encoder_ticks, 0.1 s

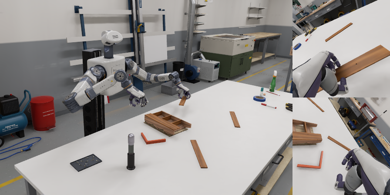R joints 45 68 -19 116 77 -85 14, 501 -340 258, 0 0 -100, 94 35 0, 17, tips 17 24 107, 17 69 107, 6 43 74, -10 41 66, -21 39 59. L joints 14 57 -7 109 49 -69 35, 546 393 93, 6 -17 -98, -98 -19 -3, 22, tips 16 -21 107, 17 -71 107, 6 -45 63, -10 -43 56, -21 -42 51. Torso joints 630. Base. Camera 1181 -1581 815, -43 84 -33, 89 46 3
2557,2826,1826,3364,2926,1080,2208,17,17,24,107,17,69,107,6,43,74,-10,41,66,-21,39,59,2202,2701,1969,3284,2605,1261,2447,22,16,-21,107,17,-71,107,6,-45,63,-10,-43,56,-21,-42,51,630,0,0,2048

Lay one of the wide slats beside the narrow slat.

2556,2827,1827,3363,2927,1082,2207,17,16,24,107,17,69,107,6,43,74,-10,41,66,-21,39,59,2323,2616,1891,3249,2423,1137,2630,7,18,-40,101,19,-54,100,6,-45,64,-10,-43,56,-21,-42,51,630,0,0,2048
